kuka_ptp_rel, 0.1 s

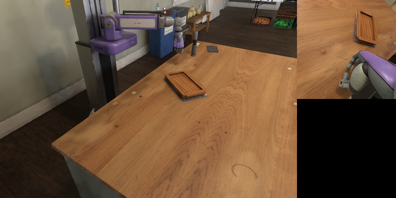R joints -33 89 22 -12 -84 97, 513 280 96, -11 44 -89, 45 -78 -44, 0, tips 18 33 101, 19 61 101, 7 35 84, -9 31 76, -18 31 67. Torso joints 595. Base. Camera 1160 -1100 698, -47 67 -58, 82 57 -2

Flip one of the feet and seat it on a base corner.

PTP_REL {A1 -1.91, A2 -2.16, A3 1.7, A4 -5.12, A5 -1.69, A6 5.28}
GRIP(12.6)
